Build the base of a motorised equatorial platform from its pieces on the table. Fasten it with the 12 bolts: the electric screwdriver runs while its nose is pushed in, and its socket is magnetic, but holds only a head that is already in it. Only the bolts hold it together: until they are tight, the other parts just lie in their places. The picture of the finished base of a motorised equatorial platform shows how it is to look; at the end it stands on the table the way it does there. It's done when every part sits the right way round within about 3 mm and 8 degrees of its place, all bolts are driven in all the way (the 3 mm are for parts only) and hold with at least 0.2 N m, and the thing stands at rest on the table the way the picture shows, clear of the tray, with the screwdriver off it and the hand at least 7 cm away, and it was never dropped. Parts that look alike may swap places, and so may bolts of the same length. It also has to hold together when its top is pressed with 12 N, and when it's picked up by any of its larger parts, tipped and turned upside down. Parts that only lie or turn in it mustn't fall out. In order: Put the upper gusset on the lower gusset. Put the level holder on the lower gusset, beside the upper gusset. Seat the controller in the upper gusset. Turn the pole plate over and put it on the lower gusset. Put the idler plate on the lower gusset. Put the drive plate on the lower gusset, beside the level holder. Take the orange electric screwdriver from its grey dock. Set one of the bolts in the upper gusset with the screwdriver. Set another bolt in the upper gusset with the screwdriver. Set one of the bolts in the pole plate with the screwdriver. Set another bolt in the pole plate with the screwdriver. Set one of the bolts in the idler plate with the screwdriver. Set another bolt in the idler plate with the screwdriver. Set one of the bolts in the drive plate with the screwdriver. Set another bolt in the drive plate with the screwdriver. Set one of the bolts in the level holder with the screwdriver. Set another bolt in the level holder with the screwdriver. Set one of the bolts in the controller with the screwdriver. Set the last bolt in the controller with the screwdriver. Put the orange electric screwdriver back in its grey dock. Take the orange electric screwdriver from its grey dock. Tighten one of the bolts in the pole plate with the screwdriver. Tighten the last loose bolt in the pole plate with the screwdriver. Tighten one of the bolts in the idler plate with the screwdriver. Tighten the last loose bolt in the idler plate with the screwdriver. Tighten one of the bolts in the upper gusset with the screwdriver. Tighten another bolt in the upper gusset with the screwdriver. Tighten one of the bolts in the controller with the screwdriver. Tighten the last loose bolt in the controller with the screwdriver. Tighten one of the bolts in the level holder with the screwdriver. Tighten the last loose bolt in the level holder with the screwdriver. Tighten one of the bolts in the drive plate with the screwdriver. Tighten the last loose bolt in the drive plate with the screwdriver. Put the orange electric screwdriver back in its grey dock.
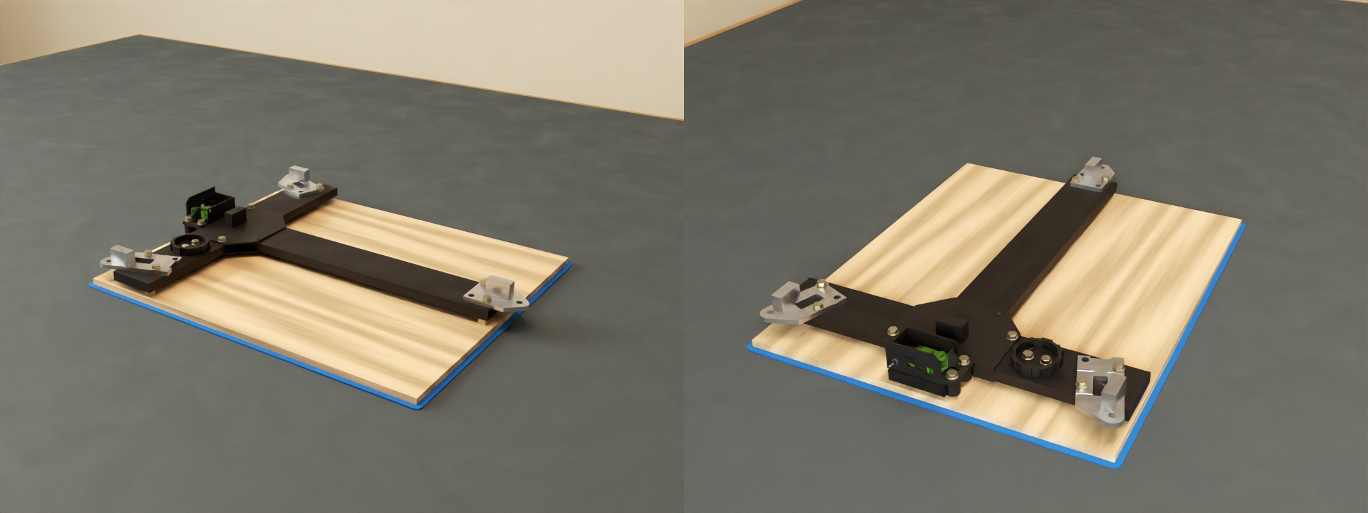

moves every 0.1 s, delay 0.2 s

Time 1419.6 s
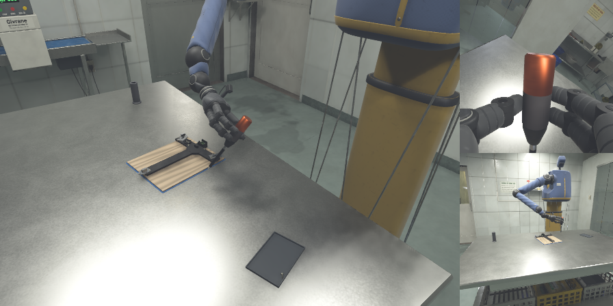C533 R502615467547532418433453443027t500474676i515524677m485524678e495521624

R476492542499507488500e511483523
R477494542499507488500
R477494541499507488500
R478494542499506487500
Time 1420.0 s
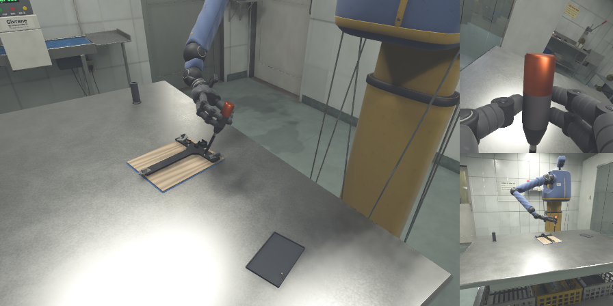C533 R491612485543524413420466451027t500474676i515524677m485524678e501514635

R479494542498506487500
R479495542498506487500
R479497541498505487500
R481499539498504488500
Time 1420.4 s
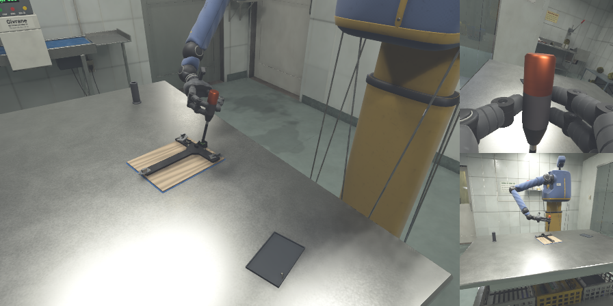C533 R480610504539514409410482459027t500474676i515524677m485524678e506509643

R484502533498504490500e507505503
R488507525499503492500
R492510516499502494500
R496512508
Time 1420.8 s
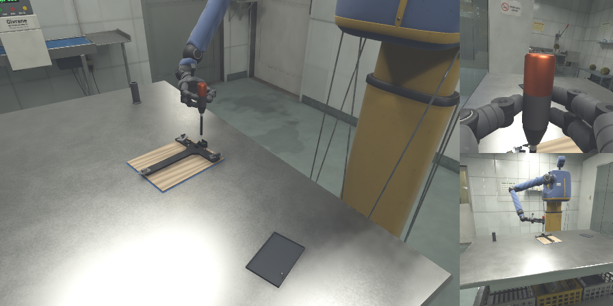C533 R473611518536507407407495464027t500474675i515524677m485524678e509509645

R499510502
R501507499
R501503499
R501500500
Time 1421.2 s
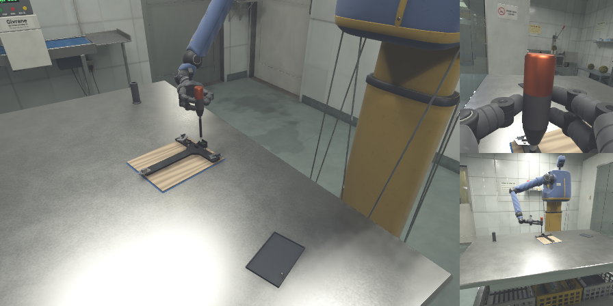C533 R471616522535505406406498465027t500474675i515524677m485524678e510514644

hold
hold
hold
hold
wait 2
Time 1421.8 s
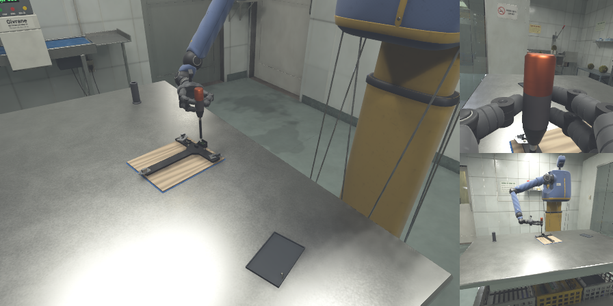C533 R471617522535505406406498465027t500474675i515524677m485524678e510515643

hold
hold
hold
hold
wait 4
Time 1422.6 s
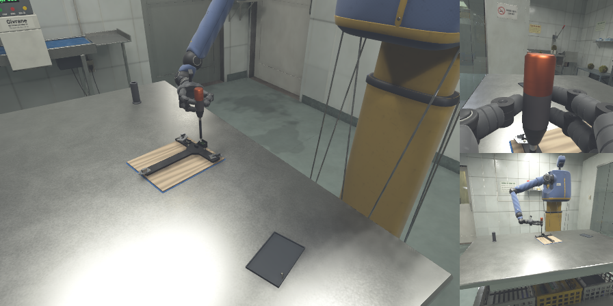C533 R471617522535505406406498465027t500474675i515524677m485524678e510515643

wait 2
R501499500
R499501500
R498502500
R499501500
R501500499
R501500499
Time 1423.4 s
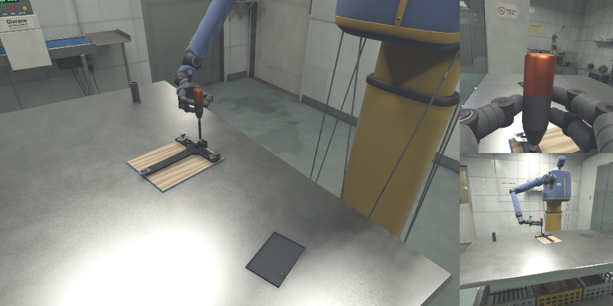C533 R470618522535505406406498465027t500474675i515524677m485524678e510515643

hold
R501500500
R502501500
hold
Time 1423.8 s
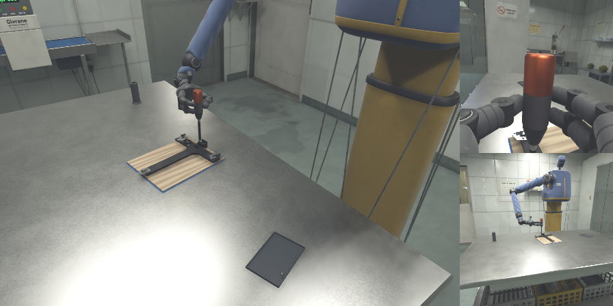C533 R470619522535505406406498465027t500474675i515524677m485524678e510516642

R501500500
R501501500
hold
R501500499
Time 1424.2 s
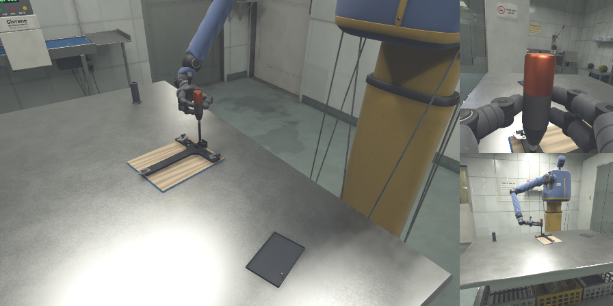C533 R470620522535505406406498465027t500474675i515524677m485524678e510517642

R501500499
R501500500t500519493
R501498500
R501496500
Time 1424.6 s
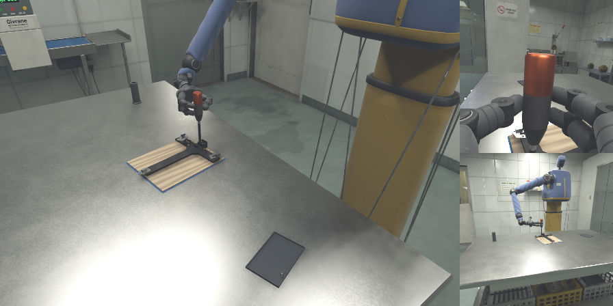C533 R470621522535505406406498465027t500474675i515524677m485524678e510518641

hold
hold
R502498499
hold
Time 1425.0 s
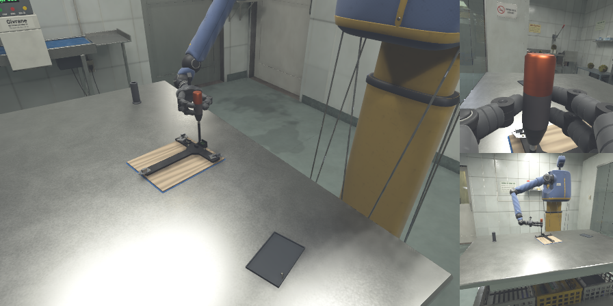C533 R469621522535505406406498465027t500474675i515524677m485524678e510517642

hold
hold
hold
R501500500
R501502500
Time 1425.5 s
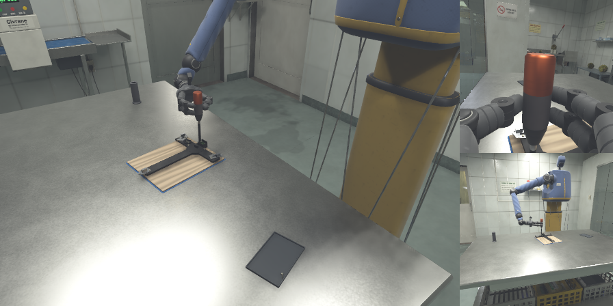C533 R470621522535505406406498465027t500474675i515524677m485524678e510518642

R502503500
hold
hold
R501501500
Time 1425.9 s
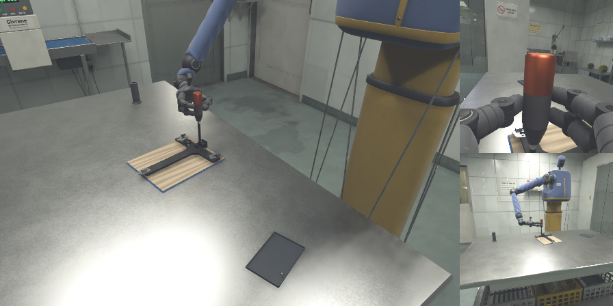C533 R469622522535505406406498465027t500474675i515524677m485524678e510518641

hold
R502501500
hold
hold
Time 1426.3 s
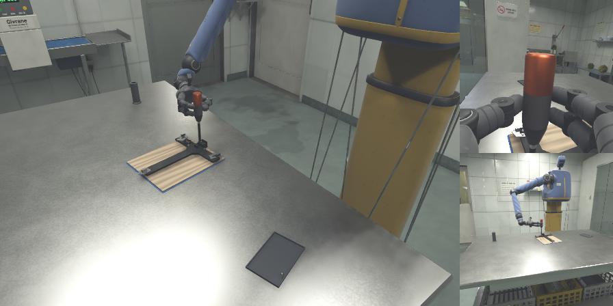C533 R469622522535505406406498465027t500474675i515524677m485524678e510519641

R502501500
hold
hold
hold
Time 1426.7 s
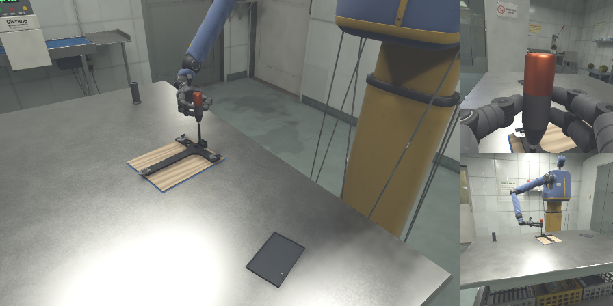C533 R469622522535505406406498465027t500474675i515524677m485524678e510519641

hold
hold
hold
Re516520503
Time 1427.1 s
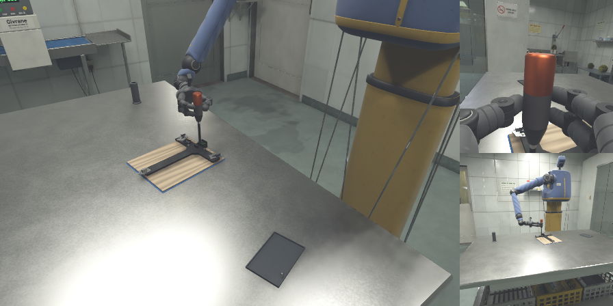C533 R469622522535505406406498465027t500474675i515524677m485524678e510519641

hold
R503499501
R501495501500500500500
R503492499
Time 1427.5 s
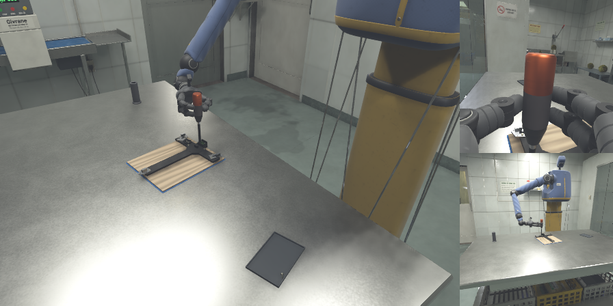C533 R469622522534504406406498466027t500474675i515524677m485524678e514523642

R504487499
R504486498
R505490498
R505494498
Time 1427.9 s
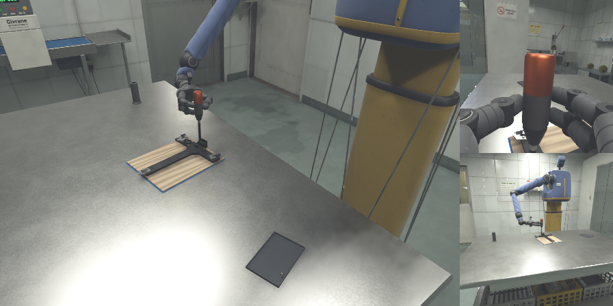C533 R470619521534504406406499465027t500474676i515524677m485524678e514521644

hold
hold
hold
hold
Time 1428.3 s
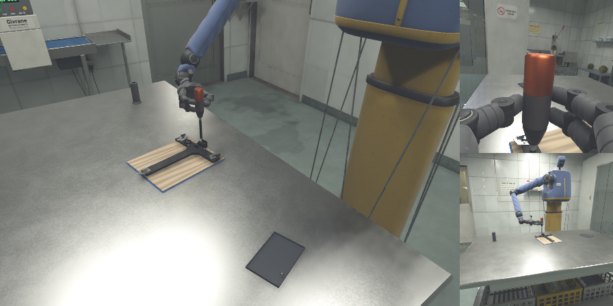C533 R471617521534505406406499465027t500474676i515524677m485524678e515520645

hold
hold
hold
hold
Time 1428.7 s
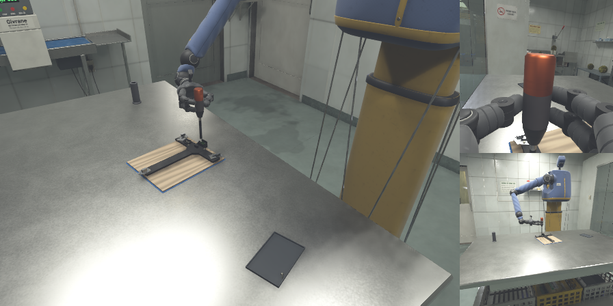C533 R471617521534504406406499465027t500474676i515524677m485524678e515520645

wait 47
R502495499
R502492497501500501500
R506491493501499504500
R510491487502497507500
R513492479503495510500
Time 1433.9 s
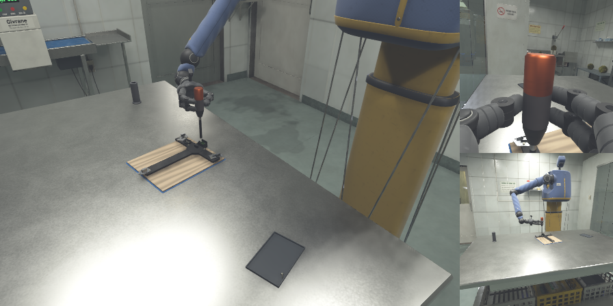C533 R471616520534505406406498465027t500474676i515524677m485524678e515519645

R516494473503494514500
R520498467504492517500
R522502463505491519500
R523504461504489519500e481500482
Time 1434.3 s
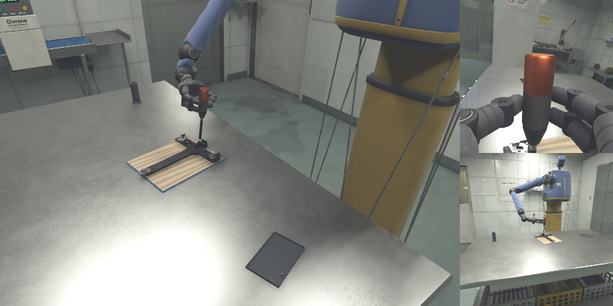C533 R476614512539513409410485459027t500474676i515524677m485524678e511514644

R524506462504488518500
R523505461504487518500
R523504461503486518500
R522503460503485517500
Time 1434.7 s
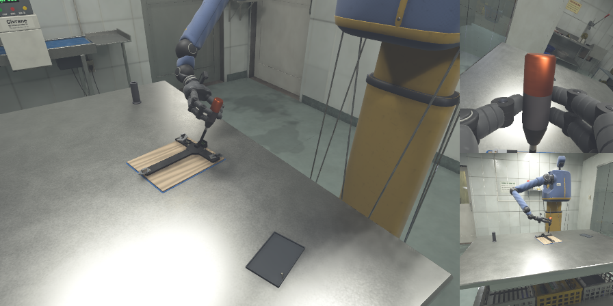C533 R486617495546530417424465445027t500474676i515524677m485524678e503515637

R522504461503485516500
R523505461502483515500
R523506462501482514500e477514457
R523505461501482513500
